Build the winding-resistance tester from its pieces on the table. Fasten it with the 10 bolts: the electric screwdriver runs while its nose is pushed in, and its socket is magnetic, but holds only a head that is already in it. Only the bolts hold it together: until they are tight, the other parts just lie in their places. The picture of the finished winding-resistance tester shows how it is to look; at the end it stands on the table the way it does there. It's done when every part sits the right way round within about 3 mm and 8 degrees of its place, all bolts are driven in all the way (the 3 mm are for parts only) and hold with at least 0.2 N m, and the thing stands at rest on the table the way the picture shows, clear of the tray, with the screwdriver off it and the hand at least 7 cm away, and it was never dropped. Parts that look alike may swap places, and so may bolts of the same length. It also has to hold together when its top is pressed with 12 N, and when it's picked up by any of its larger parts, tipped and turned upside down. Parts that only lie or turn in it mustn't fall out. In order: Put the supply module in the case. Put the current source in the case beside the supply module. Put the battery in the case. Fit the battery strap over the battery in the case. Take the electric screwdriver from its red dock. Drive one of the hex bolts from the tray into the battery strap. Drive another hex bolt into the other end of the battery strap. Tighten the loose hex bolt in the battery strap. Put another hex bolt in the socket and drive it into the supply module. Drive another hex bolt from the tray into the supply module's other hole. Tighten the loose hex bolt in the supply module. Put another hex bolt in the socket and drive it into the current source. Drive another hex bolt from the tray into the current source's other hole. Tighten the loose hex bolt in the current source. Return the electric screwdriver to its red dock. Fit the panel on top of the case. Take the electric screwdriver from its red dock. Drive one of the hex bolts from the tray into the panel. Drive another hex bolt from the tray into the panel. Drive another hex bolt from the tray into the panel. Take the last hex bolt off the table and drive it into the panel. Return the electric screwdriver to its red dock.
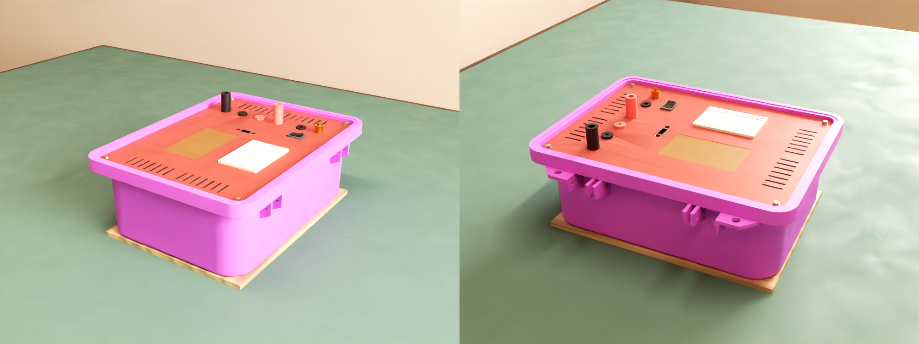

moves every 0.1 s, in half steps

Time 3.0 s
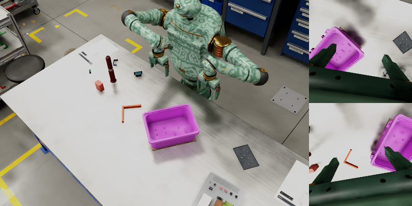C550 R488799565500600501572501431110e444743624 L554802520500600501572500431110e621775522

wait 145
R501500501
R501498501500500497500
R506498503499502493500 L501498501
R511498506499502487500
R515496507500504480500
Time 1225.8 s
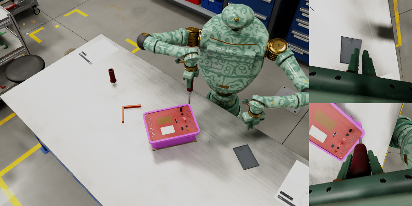C550 R531801536500600499545501589035e469748574 L613839485500600501598500520009e684789498

R494524514503526503500
R497520508501512501500
R500510503
R501502501
R501498501499500501500
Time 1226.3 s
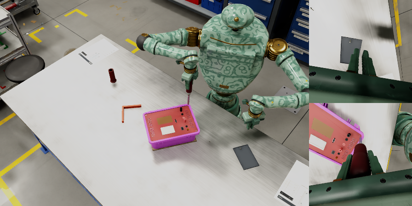C550 R530805537499600500553500585035e468750574 L613839485500600501598500520009e684789498

hold
R500498500500500500500
hold
hold
R500496503
hold
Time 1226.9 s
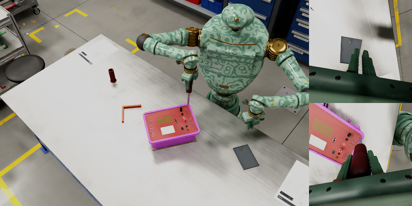C550 R530805537499600500553501585035e468750574 L613839485500600501598500520009e684789498

hold
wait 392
L499500501
L490502501
L476508501500500500504
L458512499
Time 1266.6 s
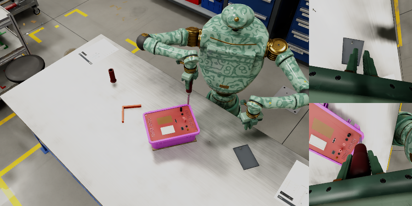C550 R530805537499600500553501585035e468750575 L609840485500600501598500520013e681789497

L441518499500500500505e441522488
L422520500501500501500
L411524503503498503506
L407526504504496501500
L408528506507494502504
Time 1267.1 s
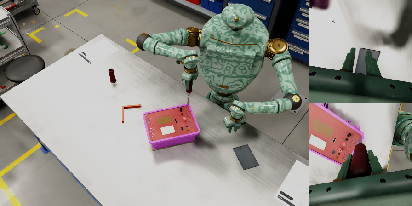C550 R530805537499600500553501585035e468750575 L587847485500600504598499522029e661794494

L411532506510492504500e416528509
L415538504510492504500
L426544502507492504500
L439550503507492504500
L459550504506494503500
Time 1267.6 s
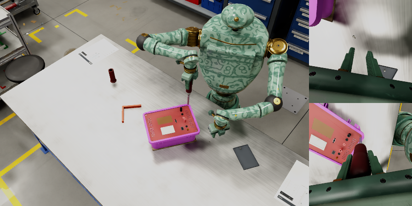C550 R530805537499600500553501585035e468750575 L567859486497599513596499529029e639801497

L476546501503498503504
L489534500
L497522500
hold
L500502500
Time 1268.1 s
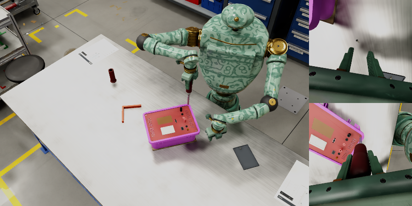C550 R530805537499600500553501585035e468750575 L565865485496599514596500530033e635805500

hold
hold
L501498501500498500503
hold
L501500501500500500494
hold
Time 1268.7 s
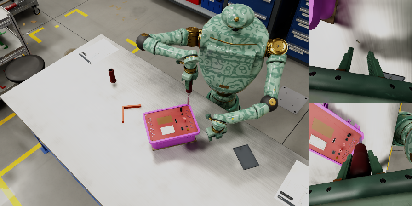C550 R530805537499600500553501585035e468750575 L565866485496599514595500530030e635805500

hold
L500498500
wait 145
L499496501500500500503
L493490498500496500500
L486484500499490499487
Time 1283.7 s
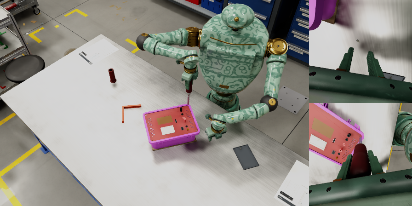C550 R530805537499600500553501585035e468750575 L564865485496599514595500531033e635805500

L480476505496478496500
L480472514493468493478
L488476522490456493500
L497488525489450491500
L507502521490450493500
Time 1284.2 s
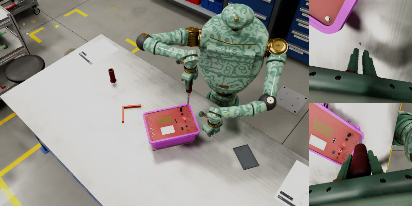C550 R530805537499600500553501585035e468750575 L560860489499600506580498561011e632801499

L511514511492456494500
L511528500493466496500e497474489
L510538490493472496503e488432476
L510540482494478497500e483440483
L510536482497486500495e487476496
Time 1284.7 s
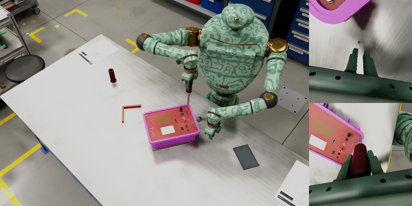C550 R530805537499600500553501585035e468750575 L563868489503600498556500583014e630792496

Re500506497 L506528492500494500500
L503522497
hold
hold
L501498501
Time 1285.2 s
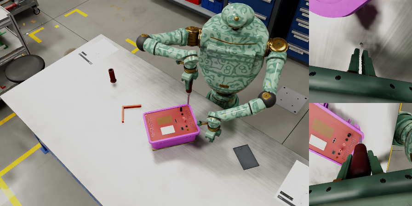C550 R530805537499600500553501585035e468751574 L563873487503600499554500584008e629792497

hold
hold
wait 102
L500500500
L500502500
L500506500
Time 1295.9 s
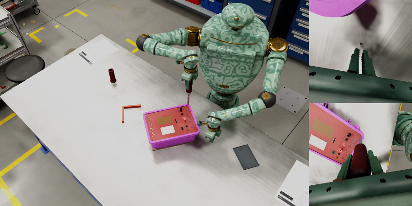C550 R530805537499600500553501585035e468751574 L563873487503600499554500584008e629793497

L501514501
L501518501
L500518500
L500518500499498501500
L501514501
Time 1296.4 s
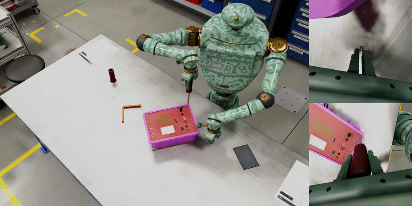C550 R530805537499600500553501585035e468751574 L563878487502600498554500584008e628795499

L501510501
L501506501
hold
L501506501
L501506501500500500492
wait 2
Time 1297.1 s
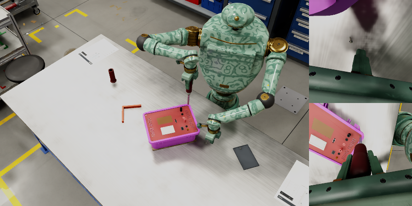C550 R530805538499600500553501585035e468751574 L564879487502600498554500584000e628796499

hold
L500504500
L500496500
L503484500501500501500
L501468501504498510500
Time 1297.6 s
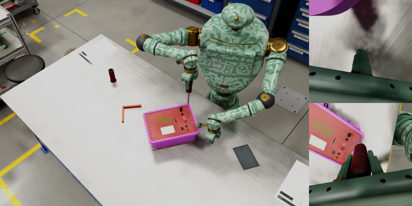C550 R530805537499600500553501585035e468751574 L564877487502600499554500584000e629795498

L500460503507496521500
L499462501514492537500
L497464503520488550500
L497468503527486560500
L494470503531486567500
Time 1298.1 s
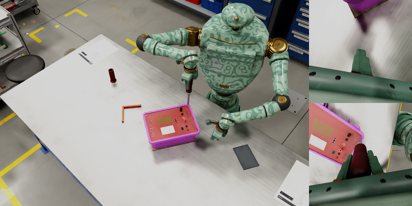C550 R530805537499600500553501585035e468751574 L563868488465593512545506589000e650797495

L496472501534486570500
L499472499533486566500
L504474496529488556500
L509480497522492543500
L510488499514494529500
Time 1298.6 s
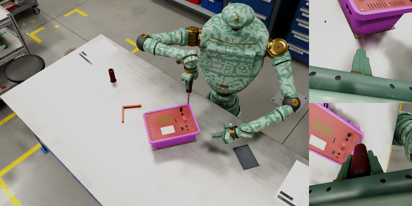C550 R530805537499600500553501585035e468751574 L563861487424560526533502594000e668812505

L510492502508496517500
L507496502
hold
hold
hold
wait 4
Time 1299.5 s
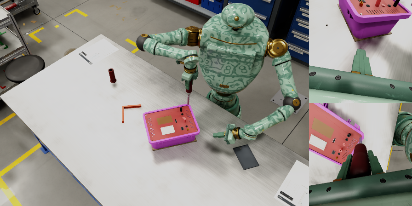C550 R530805537499600500553501585035e468751574 L565860487418550527531500595000e671815507

hold
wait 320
L506496500496502499500
L513492496490506493514
L528486489482510484506
L544478485472516477500
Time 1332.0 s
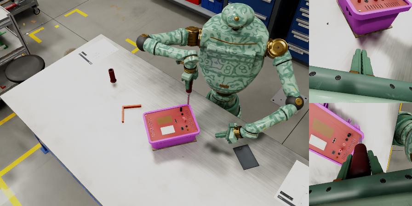C550 R530805537499600500553501585035e468751574 L569858486423559525536507593002e673811505

L563476478464522468507
L575476472460528461508
L584480469458534457500
L590488469460536455500
L587504469464538454500
